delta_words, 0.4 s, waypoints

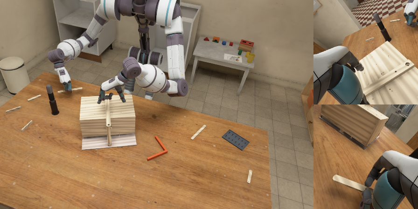R -519 1106 1363, 11 99 -2, 37 -6 -93, 1, tips 24 42 133, 27 73 136, 9 56 79. L -183 914 1060, 2 100 -5, 99 -1 17, 83, tips 21 14 152, 22 -124 154, 8 -54 93. Base. Camera 1150, 6 65 75, 100 -8 0

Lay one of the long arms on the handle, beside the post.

R right 10 up 60 near 10 cw 5 close 1t501507497i501493497m500500500 L right 50 up 20 near 10 cw 14 tipright 6 close 18t500486501i499512500m500500500 B500500500
